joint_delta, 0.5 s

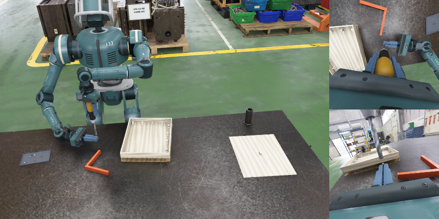R joints 18 30 -43 77 -39 46 -112, 466 -43 65, 29 96 1, 96 -29 0, 2. L joints 87 7 -81 81 -95 97 48, 467 -33 237, 1 -2 -100, -42 -91 1, 36. Torso joints 400. Base. Camera 1708 281 1035, -84 4 -55, 7 100 -4

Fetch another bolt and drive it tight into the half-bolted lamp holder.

R500500500500500500500498 L491501494499493491498464 B500500500
